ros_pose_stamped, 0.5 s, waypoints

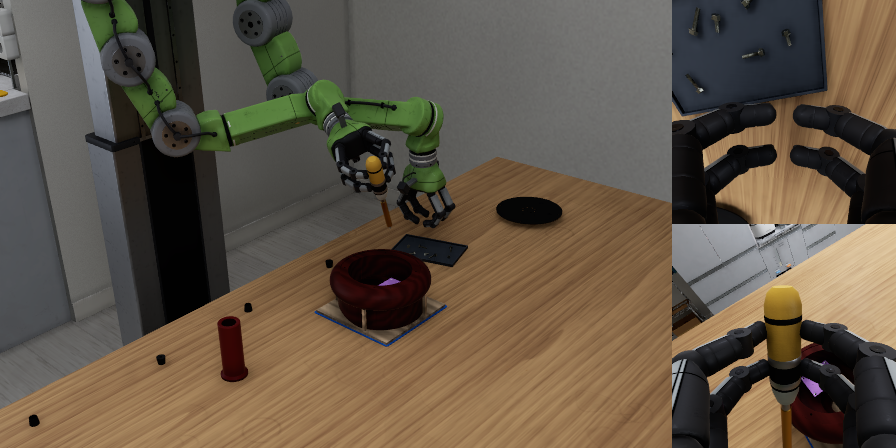R 511 75 255, 89 -34 -31, -44 -84 -32, 22, tips 18 -19 145, 18 19 145, -18 19 145, -18 -19 145. L 433 327 38, -1 8 -100, -100 -6 0, 11, tips 18 14 130, 18 -14 131, -18 -13 131, -18 13 130. Base. Camera 1526 -1045 883, -64 64 -43, 72 69 -4
right_pose: {position: {x: 0.5105, y: 0.0753, z: 0.2550}, orientation: {x: 0.758, y: -0.282, z: 0.589, w: 0.008}}
right_gripper: {position: 0.0216}
right_thumb: {thumb_x: 0.0183, thumb_y: -0.0187, thumb_z: 0.1453}
right_index: {index_x: 0.0184, index_y: 0.0189, index_z: 0.1448}
right_middle: {middle_x: -0.0184, middle_y: 0.0192, middle_z: 0.1450}
right_ring: {ring_x: -0.0184, ring_y: -0.0187, ring_z: 0.1452}
left_pose: {position: {x: 0.4332, y: 0.3267, z: 0.0383}, orientation: {x: -0.728, y: 0.684, z: 0.029, w: 0.027}}
left_gripper: {position: 0.0113}
left_thumb: {thumb_x: 0.0184, thumb_y: 0.0136, thumb_z: 0.1300}
left_index: {index_x: 0.0184, index_y: -0.0137, index_z: 0.1306}
left_middle: {middle_x: -0.0184, middle_y: -0.0132, middle_z: 0.1305}
left_ring: {ring_x: -0.0184, ring_y: 0.0131, ring_z: 0.1305}
base: {forward: 0.0000, left: 0.0000, turn_left: 0.000}

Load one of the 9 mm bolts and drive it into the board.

right_pose: {position: {x: 0.5448, y: 0.0649, z: 0.2785}, orientation: {x: 0.713, y: -0.164, z: 0.675, w: 0.092}}
right_gripper: {position: 0.0069}
right_thumb: {thumb_x: 0.0182, thumb_y: 0.0083, thumb_z: 0.1313}
right_index: {index_x: 0.0174, index_y: -0.0201, index_z: 0.1218}
right_middle: {middle_x: -0.0194, middle_y: -0.0208, middle_z: 0.1210}
right_ring: {ring_x: -0.0194, ring_y: 0.0203, ring_z: 0.1222}
left_pose: {position: {x: 0.4333, y: 0.3267, z: 0.0386}, orientation: {x: -0.728, y: 0.684, z: 0.029, w: 0.027}}
left_thumb: {thumb_x: 0.0184, thumb_y: 0.0132, thumb_z: 0.1301}
left_index: {index_x: 0.0184, index_y: -0.0133, index_z: 0.1306}
left_middle: {middle_x: -0.0184, middle_y: -0.0133, middle_z: 0.1305}
left_ring: {ring_x: -0.0184, ring_y: 0.0132, ring_z: 0.1304}
base: {forward: -0.0001, left: -0.0001, turn_left: 0.000}
